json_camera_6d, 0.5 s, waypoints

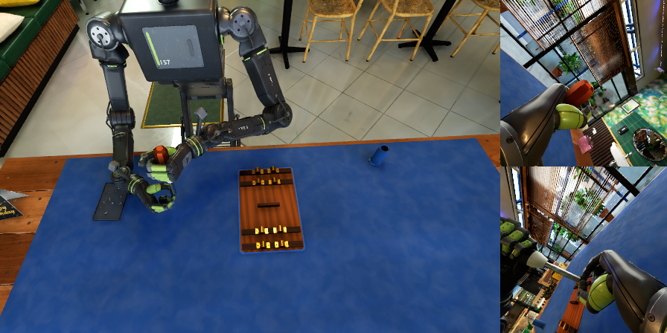R -227 90 776, 99 -15 -2, 12 84 -54, 0, tips 18 38 106, 20 51 108, 7 45 64, -10 43 57, -22 41 51. L -283 -4 626, -97 10 -22, -22 -74 63, 0, tips 35 -63 103, 20 -37 69, 5 -36 69, -9 -32 64, -22 -30 62. Base. Camera 824, -2 -53 -85
{"right": {"position": [-0.227, 0.090, 0.776], "rotation": [-0.095, -0.528, -0.844, 0.119, 0.836, -0.536], "gripper": 0.000, "thumb": [0.018, 0.038, 0.106], "index": [0.020, 0.051, 0.108], "middle": [0.007, 0.045, 0.064], "ring": [-0.010, 0.043, 0.057], "little": [-0.022, 0.041, 0.051]}, "left": {"position": [-0.283, -0.004, 0.626], "rotation": [0.100, -0.661, -0.744, -0.218, -0.744, 0.632], "gripper": 0.000, "thumb": [0.035, -0.063, 0.103], "index": [0.020, -0.037, 0.069], "middle": [0.005, -0.036, 0.069], "ring": [-0.009, -0.032, 0.064], "little": [-0.022, -0.030, 0.062]}, "base": [0.000, 0.000, 0.000]}

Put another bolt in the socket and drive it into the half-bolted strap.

{"right": {"position": [-0.228, 0.090, 0.777], "rotation": [-0.093, -0.528, -0.844, 0.119, 0.836, -0.536], "gripper": 0.000, "thumb": [0.018, 0.044, 0.104], "index": [0.020, 0.047, 0.106], "middle": [0.007, 0.044, 0.064], "ring": [-0.011, 0.042, 0.057], "little": [-0.022, 0.041, 0.051]}, "left": {"position": [-0.284, -0.012, 0.616], "rotation": [0.094, -0.662, -0.744, -0.216, -0.743, 0.634], "gripper": 0.000, "thumb": [0.035, -0.066, 0.102], "index": [0.021, -0.047, 0.058], "middle": [0.005, -0.046, 0.058], "ring": [-0.010, -0.044, 0.052], "little": [-0.022, -0.040, 0.046]}, "base": [0.000, 0.000, 0.000]}
